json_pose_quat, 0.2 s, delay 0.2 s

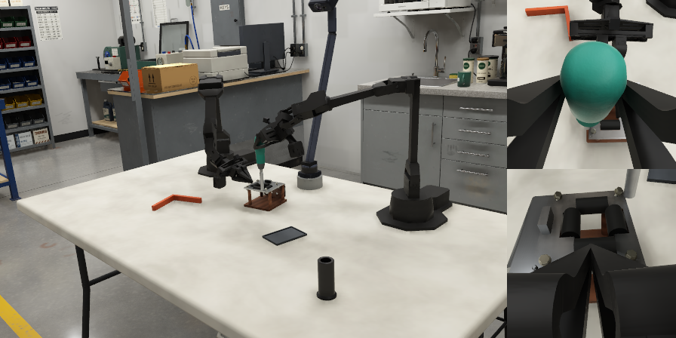R 271 -52 83, -14 87 -47, 99 16 0, 0. L 299 40 232, 9 -78 -62, -99 -12 0, 34. Camera 1430 1217 632, -65 -70 -28, -72 69 -6
{"right": {"position": [0.271, -0.052, 0.083], "rotation": [0.394, -0.555, -0.652, -0.333], "gripper": 0.000}, "left": {"position": [0.299, 0.040, 0.232], "rotation": [0.289, 0.673, -0.598, 0.324], "gripper": 0.034}}

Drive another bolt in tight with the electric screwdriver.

{"right": {"rotation": [0.394, -0.555, -0.653, -0.333]}, "left": {"position": [0.294, 0.042, 0.235], "rotation": [0.289, 0.672, -0.599, 0.325], "gripper": 0.024}}
